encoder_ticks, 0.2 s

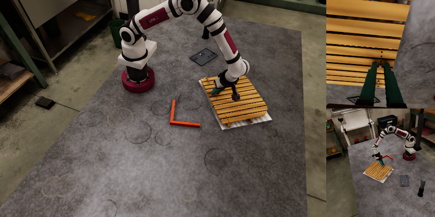R joints 5 48 91 1 67 -162, 396 32 49, -21 31 -93, -82 -57 0, 14. Camera 403 -648 745, -23 56 -79, 93 38 0
2110,2599,3081,2064,2812,206,14

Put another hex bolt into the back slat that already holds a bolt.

2102,2586,3081,2049,2826,216,14
